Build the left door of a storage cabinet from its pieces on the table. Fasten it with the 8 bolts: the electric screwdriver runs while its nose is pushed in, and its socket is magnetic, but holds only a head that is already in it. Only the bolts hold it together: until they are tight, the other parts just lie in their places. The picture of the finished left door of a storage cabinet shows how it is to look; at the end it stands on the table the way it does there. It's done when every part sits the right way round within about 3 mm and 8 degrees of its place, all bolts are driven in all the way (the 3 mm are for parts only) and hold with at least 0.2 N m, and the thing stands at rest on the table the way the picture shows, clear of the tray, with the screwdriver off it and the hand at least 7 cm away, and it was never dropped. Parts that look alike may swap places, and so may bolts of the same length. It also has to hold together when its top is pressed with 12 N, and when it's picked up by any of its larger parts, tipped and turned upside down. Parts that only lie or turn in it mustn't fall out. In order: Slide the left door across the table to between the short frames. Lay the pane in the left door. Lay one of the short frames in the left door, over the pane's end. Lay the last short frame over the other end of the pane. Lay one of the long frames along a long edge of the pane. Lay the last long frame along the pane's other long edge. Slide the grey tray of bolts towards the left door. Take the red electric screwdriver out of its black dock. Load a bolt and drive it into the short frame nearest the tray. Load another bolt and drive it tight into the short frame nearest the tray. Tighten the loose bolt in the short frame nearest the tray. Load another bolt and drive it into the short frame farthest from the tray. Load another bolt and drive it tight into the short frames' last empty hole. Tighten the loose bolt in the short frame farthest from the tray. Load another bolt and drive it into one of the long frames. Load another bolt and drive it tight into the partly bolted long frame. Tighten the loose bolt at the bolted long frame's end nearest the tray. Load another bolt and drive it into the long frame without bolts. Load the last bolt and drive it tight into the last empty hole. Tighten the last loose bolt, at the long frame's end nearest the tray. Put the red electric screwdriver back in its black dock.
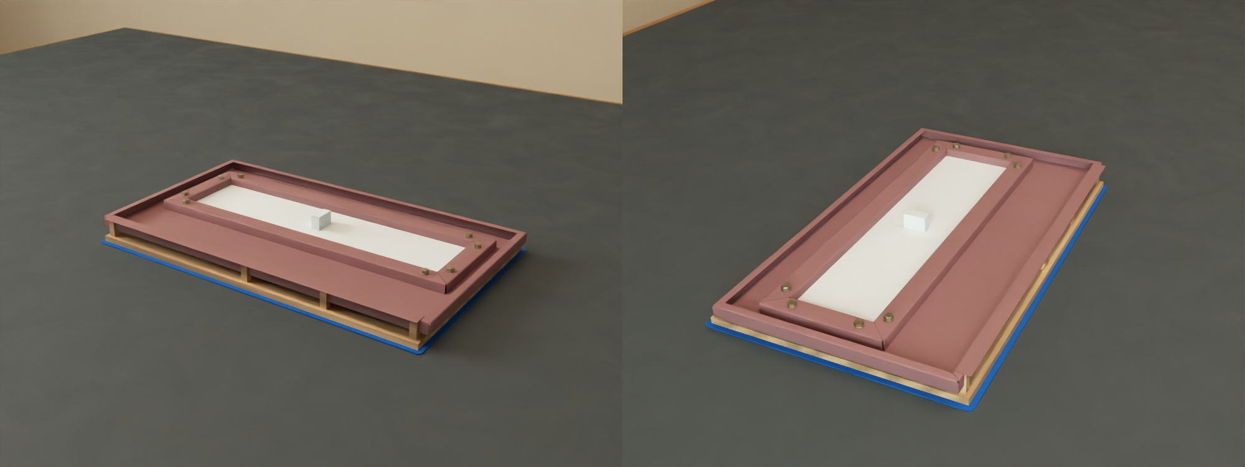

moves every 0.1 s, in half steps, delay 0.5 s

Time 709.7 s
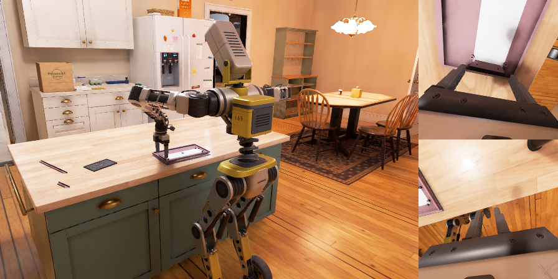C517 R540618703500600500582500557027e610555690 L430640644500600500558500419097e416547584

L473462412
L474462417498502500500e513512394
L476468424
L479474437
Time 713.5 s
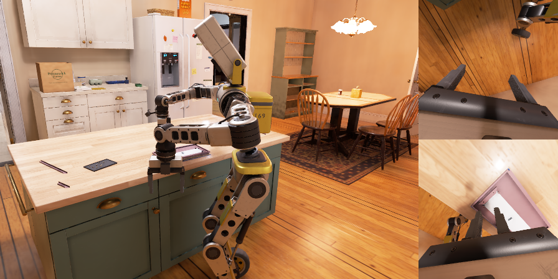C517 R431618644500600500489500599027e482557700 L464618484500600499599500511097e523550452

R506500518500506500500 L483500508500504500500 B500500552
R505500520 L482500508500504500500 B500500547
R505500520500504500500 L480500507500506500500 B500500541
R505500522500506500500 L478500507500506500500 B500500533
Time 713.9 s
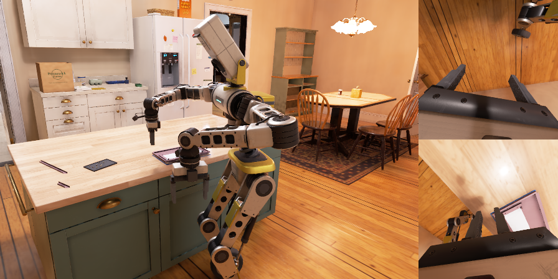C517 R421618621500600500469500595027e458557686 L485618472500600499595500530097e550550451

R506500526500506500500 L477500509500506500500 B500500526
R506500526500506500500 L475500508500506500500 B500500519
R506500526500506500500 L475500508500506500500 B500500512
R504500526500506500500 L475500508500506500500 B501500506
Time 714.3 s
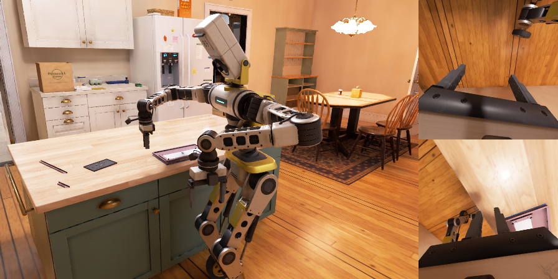C517 R417618607500600500457500590027e444556675 L499618467500600500591500542097e567548454

R503500519500506500500 L480500507500504500500 B508500509
R501500504500502500500 L496500501 B522500520
R495502480500496500500 L517502492500496500500 B537501534
R489502462500492498500 L530502489500492500500 B548502545
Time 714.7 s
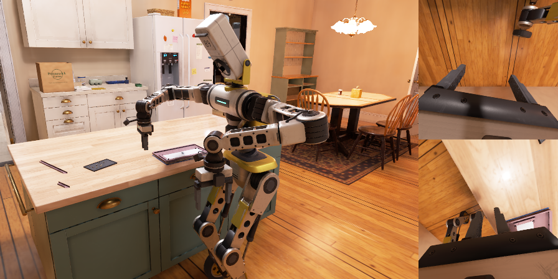C517 R416618604500600500455500589027e440555671 L502618466500600500590500544097e572547455

R492500459502490499500 L535502492500490500500 B555503551
R497500470502492500500 L528500495500492500500 B556503552
R500500485 L515500498 B552502548
R500500502 L500500502 B543501540
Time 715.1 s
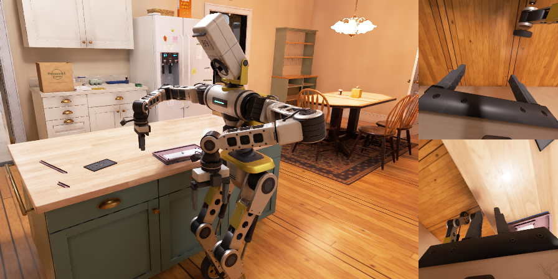C517 R411618598499600499453500588027e436555669 L500617462500600499589500546097e569546454

R500498516498504500500 L485500502500504500500 B530501529
R502498532498508500500 L473498499500508500500 B515501515
R502498542500510502500 L465498501500510500500
R499500543500510502500 L462498503500510500500
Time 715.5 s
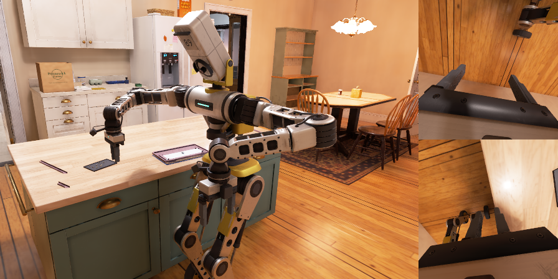C517 R389618558500600501435500576027e401556633 L505618444500600499576501564097e576548451

R498500531 L470500503
R498500514500502500500 L485500500500502500500
L496500499
L498500500
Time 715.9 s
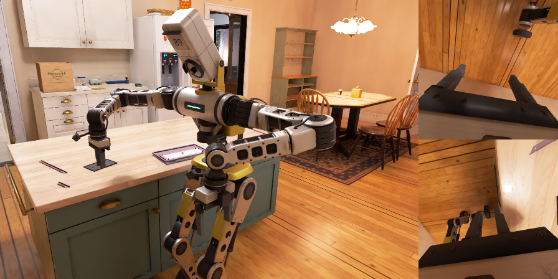C517 R382618545500600500432500574027e386556616 L502618435500600500574500567097e573547446

Le498492500
hold
R500500502 L500500500500502500500
L500500500
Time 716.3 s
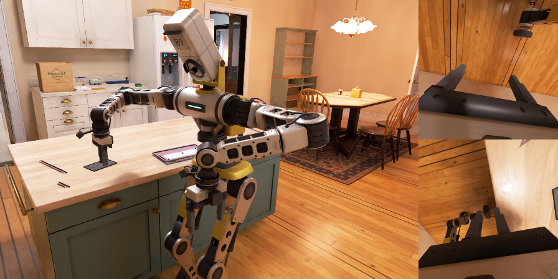C517 R382618551499600500435500576027e389554623 L497618436500600500577500564097e567546442

R500500498 L500500500500498500500
R500500498
hold
R500500500500500500503
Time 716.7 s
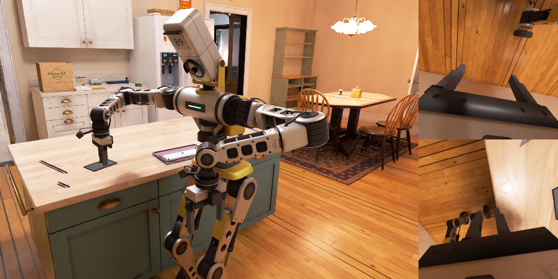C517 R382618551499600500435500576027e389554622 L496618436500600500577500564097e566545442

R494502500500504500500
R483504502500512500500
R464512503500526500500
R444518502500540500500
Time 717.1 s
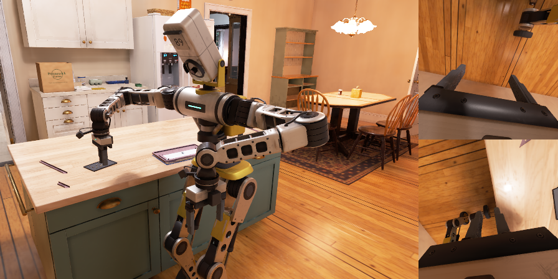C517 R382618551499600500435500576027e389554622 L496618436500600500577500564097e566545442

R424524505500552500500
R413528509500560500500
R409530510500562500500
R407530507500564500500
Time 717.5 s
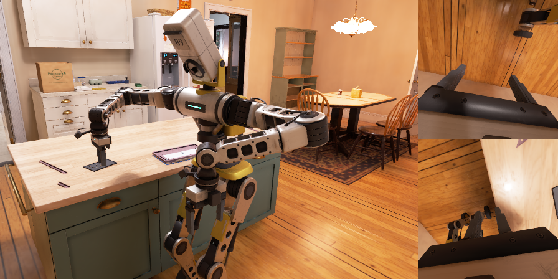C517 R378619551500600500444500583030e389555622 L496618436500600500577500564097e566545442

R405530507500564502500
R405530507500564502500
R413528509500560502500
R426526508500552502500
